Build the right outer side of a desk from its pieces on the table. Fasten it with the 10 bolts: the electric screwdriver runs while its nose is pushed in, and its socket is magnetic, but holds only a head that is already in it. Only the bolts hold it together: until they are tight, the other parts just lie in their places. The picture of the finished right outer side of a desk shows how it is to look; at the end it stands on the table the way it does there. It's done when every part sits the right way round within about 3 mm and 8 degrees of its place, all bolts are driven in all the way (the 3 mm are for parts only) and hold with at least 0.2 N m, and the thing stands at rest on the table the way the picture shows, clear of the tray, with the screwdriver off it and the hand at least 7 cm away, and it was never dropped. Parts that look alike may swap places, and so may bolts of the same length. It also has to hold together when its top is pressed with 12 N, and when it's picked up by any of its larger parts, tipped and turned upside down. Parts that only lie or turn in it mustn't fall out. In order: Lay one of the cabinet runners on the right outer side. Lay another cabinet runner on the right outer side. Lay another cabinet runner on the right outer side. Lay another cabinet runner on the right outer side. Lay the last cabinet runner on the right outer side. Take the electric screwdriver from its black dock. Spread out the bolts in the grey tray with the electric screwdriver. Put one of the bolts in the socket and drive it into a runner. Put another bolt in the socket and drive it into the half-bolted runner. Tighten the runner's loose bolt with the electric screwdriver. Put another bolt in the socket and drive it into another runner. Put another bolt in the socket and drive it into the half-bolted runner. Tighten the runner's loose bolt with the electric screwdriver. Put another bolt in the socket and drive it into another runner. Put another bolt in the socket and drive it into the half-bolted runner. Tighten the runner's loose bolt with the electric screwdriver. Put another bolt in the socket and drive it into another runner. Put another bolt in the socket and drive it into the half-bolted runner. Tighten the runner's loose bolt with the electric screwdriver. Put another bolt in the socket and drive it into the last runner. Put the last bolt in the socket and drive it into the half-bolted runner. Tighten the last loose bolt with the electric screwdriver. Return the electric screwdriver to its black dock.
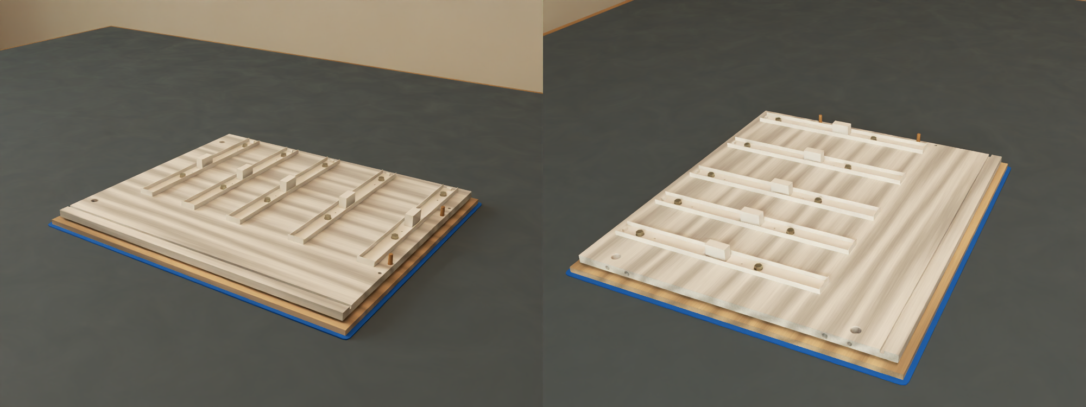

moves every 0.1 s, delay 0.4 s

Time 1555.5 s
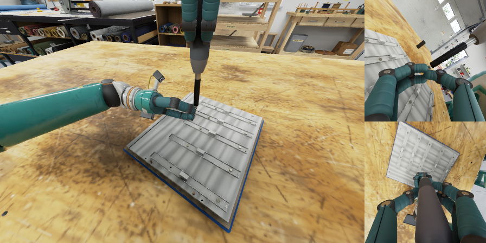C545 R505508306501600496488496401021t500482643i512521645m488518646e569438272 L507546304596502471482424438000t500506628i512496630m488496630e407531263 E515545

R501499499
R501500499
Lm500502499
hold
R500499501
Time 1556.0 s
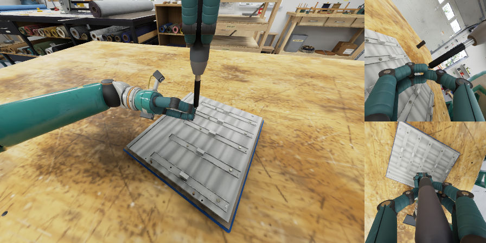C545 R505509306501600496488496401021t500482643i512521645m488518646e569438272 L507546304596502471482424438000t500505628i512496630m488496630e407531263 E515545

hold
R499499501
hold
R500499499
hold
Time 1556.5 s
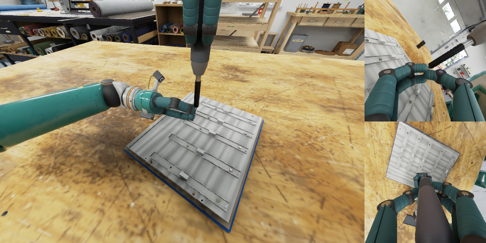C545 R506509306501600496488496401021t500482643i512521645m488518646e570438272 L507547304596502471482424438000t500505628i512496630m488496630e407531263 E515545

R501500499m500486495
hold
hold
Lt500498499i500502499
R499500501
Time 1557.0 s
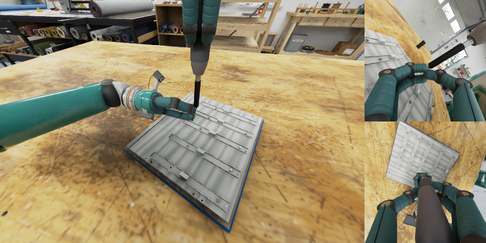C545 R506509306501600496488496401020t500482643i512521645m488518646e570438272 L507546304596502471482424438000t500505628i512496630m488496630e407531263 E515545

hold
R499499500 Lt500497499
R500497499
R500495500
R500493500 Lt500498499
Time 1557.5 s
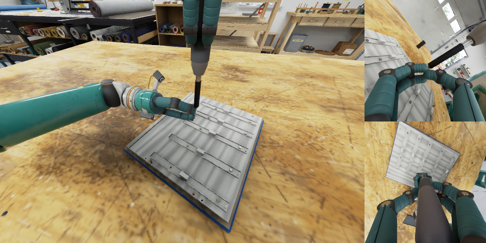C545 R506509306501600496488496401020t500482643i512521645m488518646e570438272 L507546304596502471482424438000t500505628i512496630m488496630e407531263 E515545

R500492500 L500500500
R500493500
hold
hold
hold
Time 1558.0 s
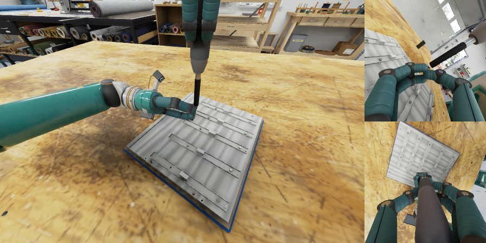C545 R505508306501600496488496401020t500482643i512521645m488518646e569438272 L507546304596502471482424438000t500505629i512496630m488496630e407531263 E515545

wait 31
Rm500486494
hold
hold
hold
hold
hold
